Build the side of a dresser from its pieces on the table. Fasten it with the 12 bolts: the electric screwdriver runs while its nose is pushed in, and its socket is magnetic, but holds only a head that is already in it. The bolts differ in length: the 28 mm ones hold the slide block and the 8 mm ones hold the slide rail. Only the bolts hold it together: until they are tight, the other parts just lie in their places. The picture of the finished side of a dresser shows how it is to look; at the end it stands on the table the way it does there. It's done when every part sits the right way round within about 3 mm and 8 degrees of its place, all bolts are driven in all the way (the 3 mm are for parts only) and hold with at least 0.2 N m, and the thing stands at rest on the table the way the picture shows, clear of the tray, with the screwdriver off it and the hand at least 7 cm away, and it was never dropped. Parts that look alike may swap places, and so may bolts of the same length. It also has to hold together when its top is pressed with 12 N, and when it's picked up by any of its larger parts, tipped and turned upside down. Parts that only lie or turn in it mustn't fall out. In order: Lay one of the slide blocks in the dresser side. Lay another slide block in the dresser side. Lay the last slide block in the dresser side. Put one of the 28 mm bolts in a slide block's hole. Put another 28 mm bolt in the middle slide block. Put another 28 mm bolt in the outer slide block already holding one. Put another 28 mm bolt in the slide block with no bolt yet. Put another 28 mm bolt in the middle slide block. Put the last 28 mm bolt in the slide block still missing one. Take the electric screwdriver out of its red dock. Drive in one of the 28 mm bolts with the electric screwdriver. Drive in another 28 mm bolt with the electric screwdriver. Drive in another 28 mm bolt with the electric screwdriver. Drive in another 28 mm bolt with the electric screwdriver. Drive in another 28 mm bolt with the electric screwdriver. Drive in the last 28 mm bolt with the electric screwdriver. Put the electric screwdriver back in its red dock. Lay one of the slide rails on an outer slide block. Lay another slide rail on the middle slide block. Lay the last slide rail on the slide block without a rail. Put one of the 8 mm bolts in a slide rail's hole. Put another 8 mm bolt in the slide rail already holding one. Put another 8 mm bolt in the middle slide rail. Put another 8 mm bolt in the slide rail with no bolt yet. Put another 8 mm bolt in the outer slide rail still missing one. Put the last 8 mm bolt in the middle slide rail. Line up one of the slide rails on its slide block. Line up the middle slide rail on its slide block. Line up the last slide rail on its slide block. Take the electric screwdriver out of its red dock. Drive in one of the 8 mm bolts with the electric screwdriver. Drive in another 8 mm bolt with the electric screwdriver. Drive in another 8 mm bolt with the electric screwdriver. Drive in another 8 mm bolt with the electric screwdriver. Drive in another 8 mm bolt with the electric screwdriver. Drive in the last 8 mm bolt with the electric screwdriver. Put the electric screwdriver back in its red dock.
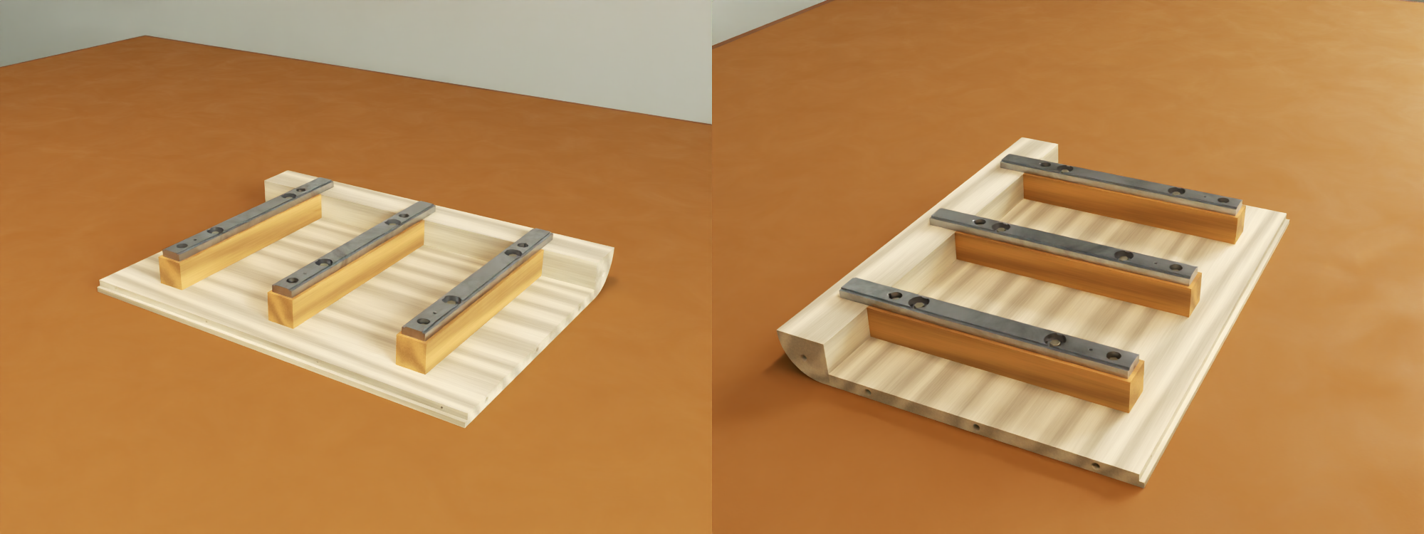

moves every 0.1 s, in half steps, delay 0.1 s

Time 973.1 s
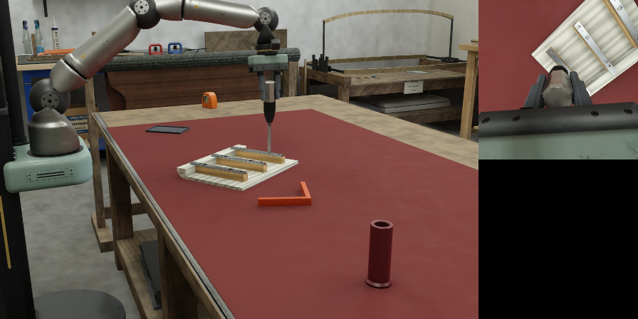C516 R527572666504598481406497467034e432507681

hold
hold
hold
R500498500
hold
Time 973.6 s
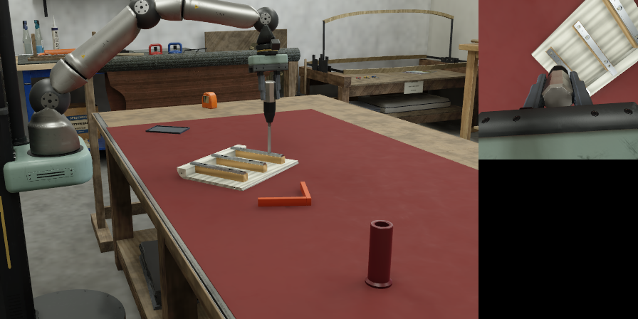C516 R527572666504598481406497467034e432507681

R500500500
hold
R500502500
R500504500
R500506500
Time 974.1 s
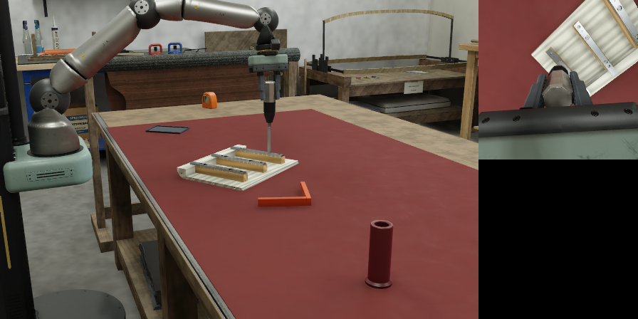C516 R527572666504598481406497467034e432507681

R500508500
hold
R500508500
hold
R500508500
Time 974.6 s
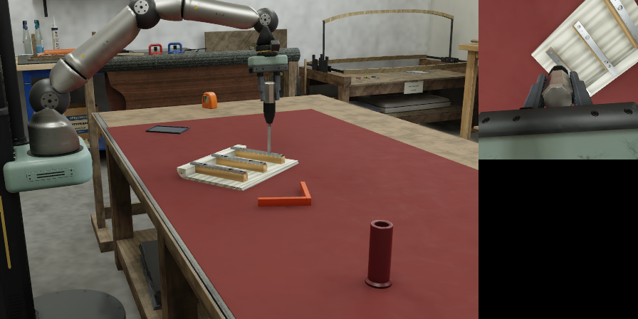C516 R527572666504598481406497467034e432507681

R500508500
hold
R500508500
hold
R500508500
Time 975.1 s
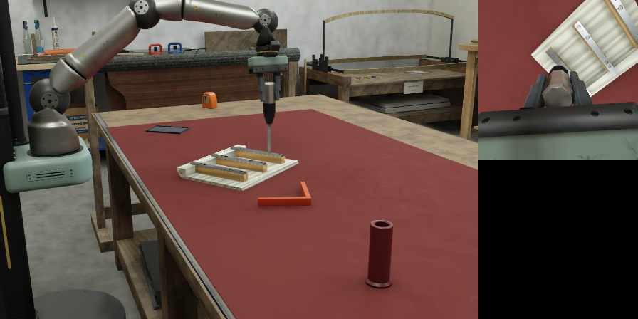C516 R527572666504598481406497467034e432507681

hold
R500510500
hold
hold
R500510500
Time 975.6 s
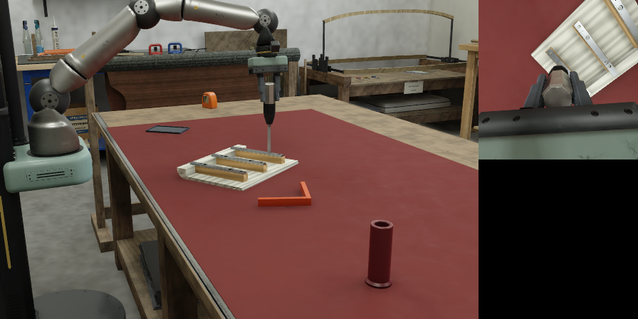C516 R527573666504598481406497467034e432507681

hold
hold
R500510500
hold
R500510500
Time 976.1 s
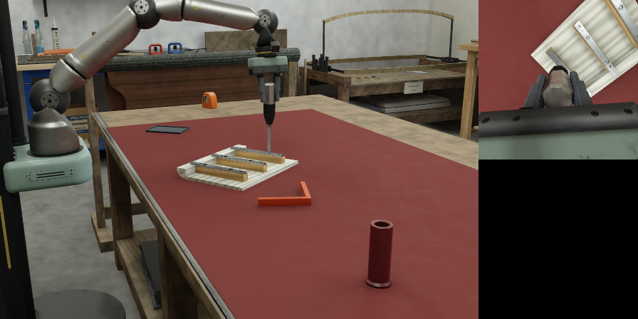C516 R527573666504598481406497467034e432507681

hold
R500512500
hold
hold
R500512500
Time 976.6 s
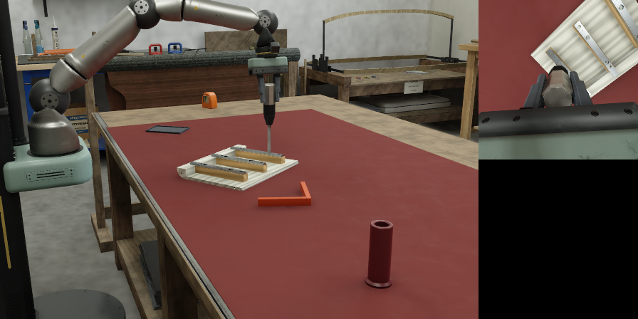C516 R527573666504598481406497467034e432507681

hold
hold
hold
hold
hold
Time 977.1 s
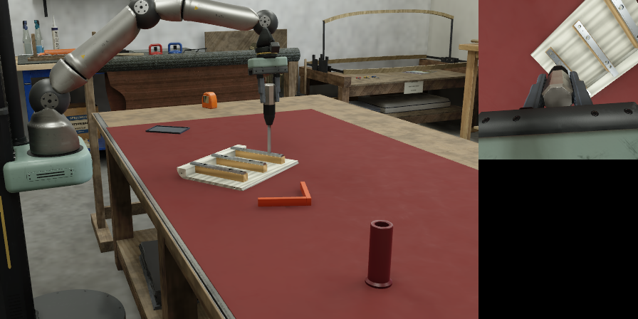C516 R527573666504598481406497467034e432507681

hold
hold
hold
hold
hold
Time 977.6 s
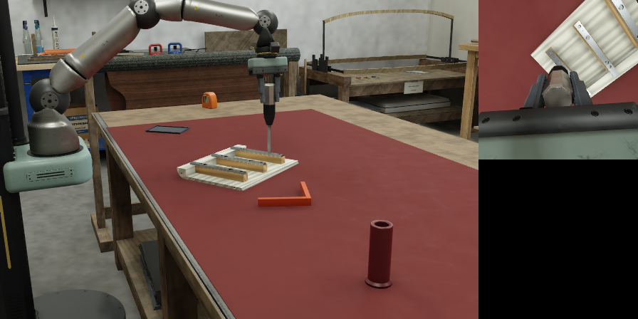C516 R527573666504598481406497467034e432507681

hold
hold
hold
hold
hold
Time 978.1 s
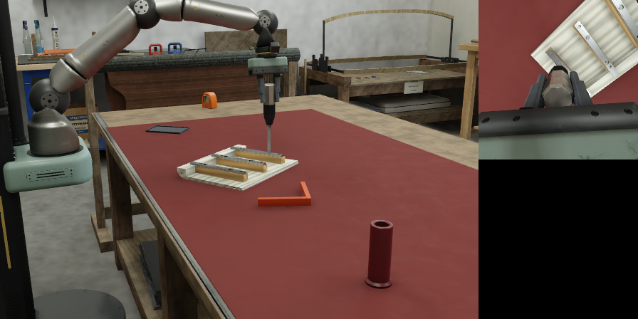C516 R527573666504598481406497467034e432507681

hold
hold
hold
hold
hold
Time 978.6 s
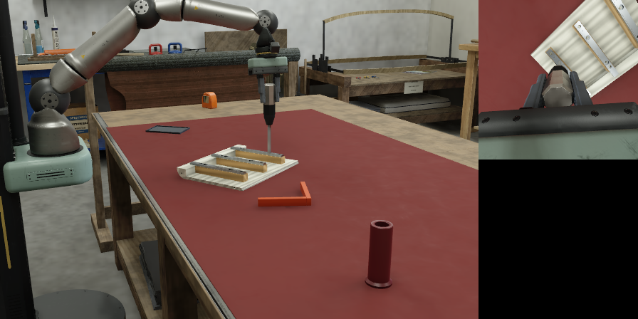C516 R527573666504598481406497467034e432507681

hold
hold
hold
hold
hold
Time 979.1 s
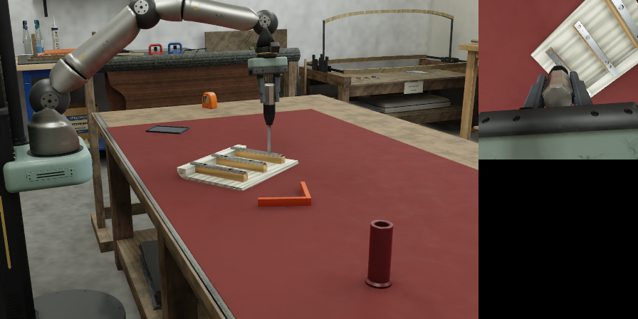C516 R527573666504598481406497467034e432507681

hold
hold
hold
hold
hold
